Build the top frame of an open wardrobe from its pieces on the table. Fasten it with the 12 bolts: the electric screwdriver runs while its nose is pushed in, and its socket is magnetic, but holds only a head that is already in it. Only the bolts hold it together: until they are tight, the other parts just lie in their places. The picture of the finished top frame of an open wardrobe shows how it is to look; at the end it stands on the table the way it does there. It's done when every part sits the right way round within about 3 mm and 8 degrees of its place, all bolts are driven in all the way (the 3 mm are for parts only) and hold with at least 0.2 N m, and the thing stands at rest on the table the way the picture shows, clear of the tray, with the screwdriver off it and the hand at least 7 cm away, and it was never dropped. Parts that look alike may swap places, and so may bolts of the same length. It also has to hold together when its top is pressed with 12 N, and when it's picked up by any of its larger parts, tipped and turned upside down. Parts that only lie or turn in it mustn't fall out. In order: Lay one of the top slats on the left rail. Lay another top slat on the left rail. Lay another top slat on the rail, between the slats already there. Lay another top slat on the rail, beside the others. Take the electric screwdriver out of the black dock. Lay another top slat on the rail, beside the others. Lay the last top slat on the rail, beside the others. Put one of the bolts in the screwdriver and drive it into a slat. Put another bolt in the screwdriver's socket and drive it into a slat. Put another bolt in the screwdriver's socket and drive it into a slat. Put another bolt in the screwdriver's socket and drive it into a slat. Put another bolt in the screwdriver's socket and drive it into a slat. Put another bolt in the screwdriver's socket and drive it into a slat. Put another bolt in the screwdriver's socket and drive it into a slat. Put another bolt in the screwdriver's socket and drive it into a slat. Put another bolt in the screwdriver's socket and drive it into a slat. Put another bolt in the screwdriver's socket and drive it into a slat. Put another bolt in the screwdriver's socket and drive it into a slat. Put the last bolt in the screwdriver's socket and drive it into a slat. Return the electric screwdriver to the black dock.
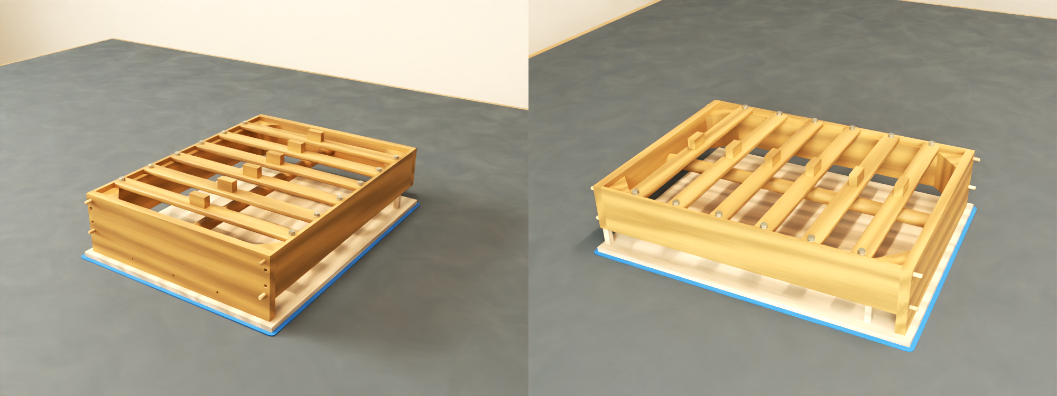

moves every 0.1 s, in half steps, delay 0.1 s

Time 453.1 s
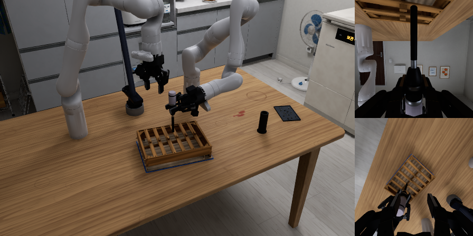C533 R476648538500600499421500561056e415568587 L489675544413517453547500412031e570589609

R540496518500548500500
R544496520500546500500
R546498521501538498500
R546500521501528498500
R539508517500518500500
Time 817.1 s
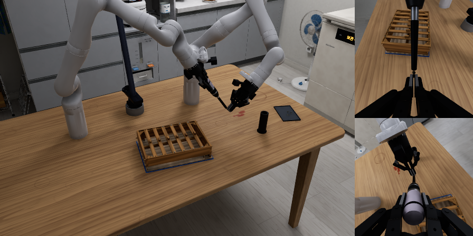C533 R533664571554582521504523403031e419570572 L560700581435572474463500593002e593591659

R504506500
R504504500
R503502499504506500500
R500500500510512503500
R500500500514520503500
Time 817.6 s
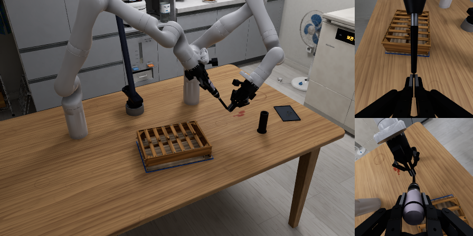C533 R533665571554582521499526403031e420571572 L560700581435572474463500593002e593591659

R499500502518528505500
R501500503521532507500
R502498501520532509500
R502500501521532507500
R501500503521532507500
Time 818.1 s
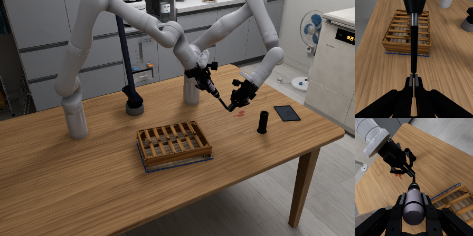C533 R533665571554582521471541414031e420571574 L560700581435572474463500593002e593591659

R501500503521532507500
R501500503521532507500
R502500501521532507500
R502500501521530507500
R502500501521530507500
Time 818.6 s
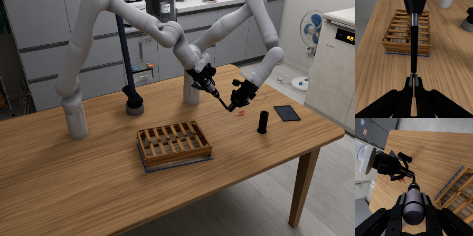C533 R534665572554582520444553436031e421571576 L560700581435572474463500593002e593591659

R500500500521532507500
R502500501521532507500
R501500503519532506500
R502500501521532507500
R502500501521530507500e506502515
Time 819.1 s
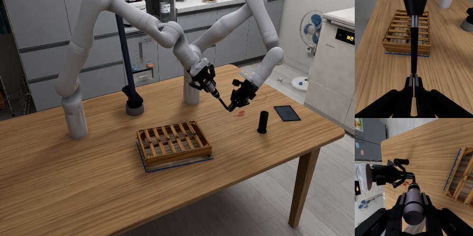C533 R534665572554582520426558466031e421571579 L560700581435572474463500593002e593591659

R502500501514518503500
R502500501504506500500
hold
hold
R500500500
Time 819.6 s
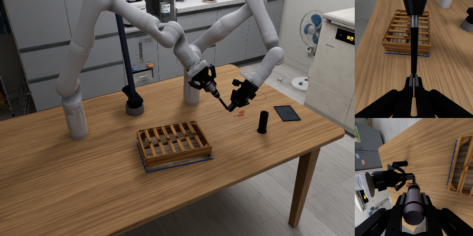C533 R534665572554582520422558476031e422571580 L560700581435572474463500593002e593591659

hold
hold
hold
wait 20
L500500500499500502514
L500500500499500502508
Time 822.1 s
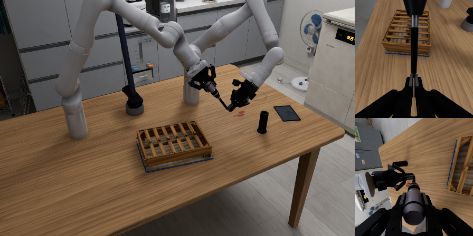C533 R534665572554582520422558476031e422571580 L560700581435572474463500593002e593591659

L500500500500500500500
hold
L500500500
hold
R497494498 L505496503
R489484496 L517490507
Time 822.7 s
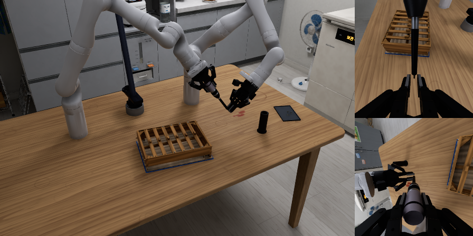C533 R534665572554581520422558476031e422571580 L560700581435572474463500593014e593591659

R474478493 L535486515
R453480490497498501500 L558488528501498498500
R434486491494494503500 L577498538503496495500
R424490492490486506500 L588508547505494491500
R423492494484480507500 L590516548507494488500
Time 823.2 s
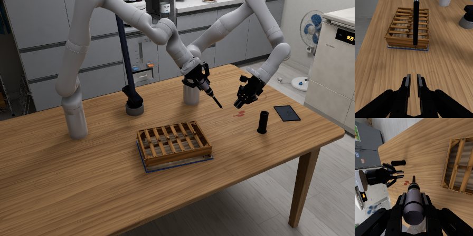C533 R523661570553583519422556471031e411566580 L574698588438574474461500592014e593591665

R429496495479472509500 L594522550507490483500
R435494498475466511500 L592524549509488480500
R438496500473458515500 L595526551514484476500
R440494501472454517500 L590526548515484474500
R443496500472452517500 L592526549516482472500
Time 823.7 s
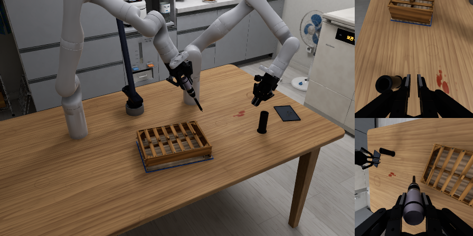C533 R504660569539591515432539439031e403563581 L599704601454585475451500587014e591589669

R444500501474450518500 L593526552518482471495
R444500501478450520500 L594522550520482472500
R444502501479450521500 L594524550519482474500
R444504501481450522500 L595524548519484474500
R443506500484452521500 L593526547521484475500
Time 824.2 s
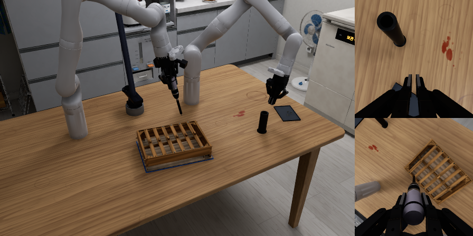C533 R489660569518598507463514408031e401563581 L624711615480597484437500578008e589587665

R438512500489456519500 L591528546519486478500
R436516499493464517500 L585534545517488482500
R437524497495474513500 L576544540513490484500
R446528495495482509500 L559548530511492488500
R459530496497490505500 L538546521507494492500
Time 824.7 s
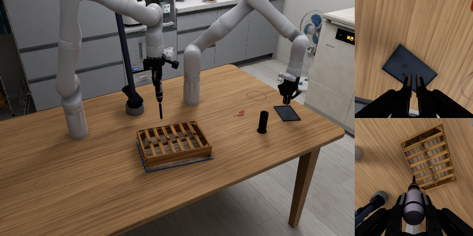C533 R473665568502600502493502400031e397562581 L646720627497600497429500570008e595593660

R474528497499494502500 L520538509503498495500
R488524498 L507530504
R496518500 L502522501501500498500
R500512500 L500518500
R500508500e510502508 L500510500
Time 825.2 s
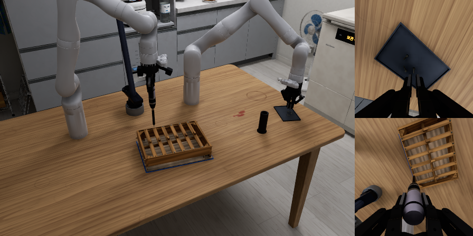C533 R468672568501600501497501400031e397562581 L650728629500600500427500569008e598597658

hold
L498500499
hold
L501500498
hold
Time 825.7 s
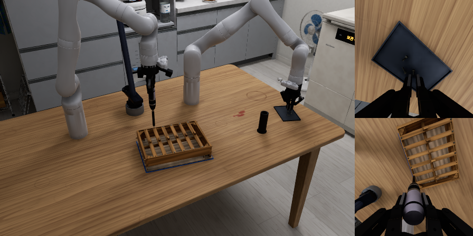C533 R468672568501600501497501400031e397562582 L650729629500600500427500569008e598597658

hold
hold
hold
R500500500
hold
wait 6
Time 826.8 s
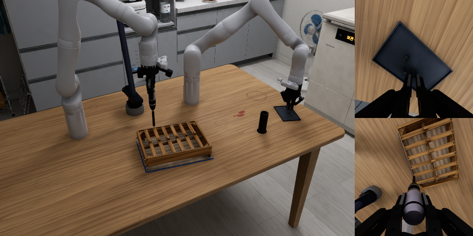C533 R468673568501600501497501400031e397562582 L650729629500600500427500569008e598597658

hold
hold
hold
hold
hold
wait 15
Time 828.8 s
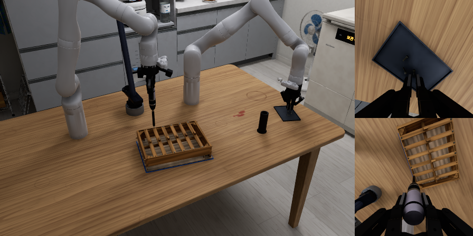C533 R468673568501600501497501400031e397562582 L650729629500600500427500569008e598597658

hold
hold
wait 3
L500506500
R500502500 L500512500
L497514501
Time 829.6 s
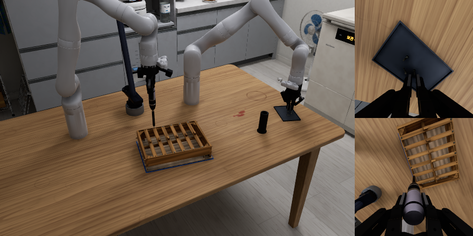C533 R468673568501600501497501400031e397562582 L650730629500600500427500569008e599597658

R500504500 L500510500
R500502500 L500506500
R500504500
hold
hold
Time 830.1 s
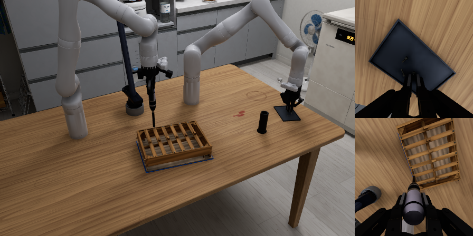C533 R468674568501600501497501400031e398562582 L650731629500600500427500569008e599598658

hold
hold
hold
hold
L500502500
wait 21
L500502500500498500495
R500500500
R500504500
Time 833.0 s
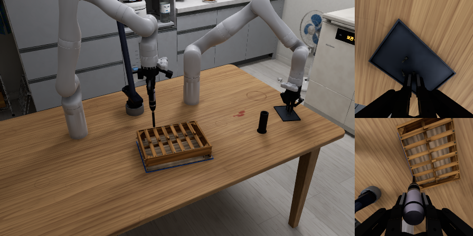C533 R468674568501600501497501400031e398562582 L650731629500600500427500568008e599598658

hold
R500504500
R500502500
R500502500
R500502500
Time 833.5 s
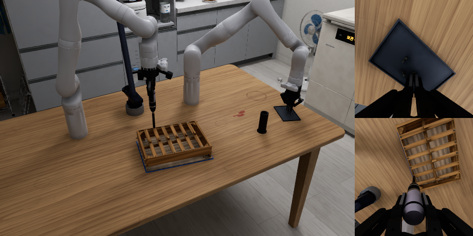C533 R468675568501600501497501400031e399562582 L650731629500600500427500568002e599598658

hold
R500500500
hold
hold
hold
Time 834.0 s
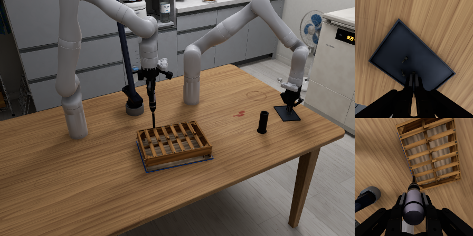C533 R468675568501600501497501400031e399562582 L650731629500600500427500568002e599598658

hold
hold
hold
hold
hold
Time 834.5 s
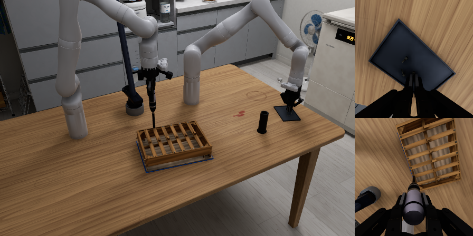C533 R468675568501600501497501400031e399562582 L650731629500600500427500568002e599598658

hold
hold
hold
hold
hold
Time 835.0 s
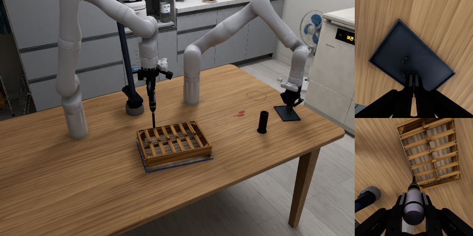C533 R468675568501600501497501400031e399562582 L650731629500600500427500568002e599598658

hold
hold
hold
hold
hold
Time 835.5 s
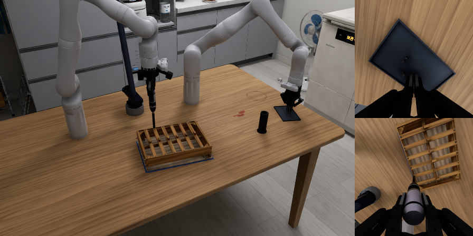C533 R468675568501600501497501400031e399562582 L650731629500600500427500568002e599598658

hold
hold
hold
hold
hold
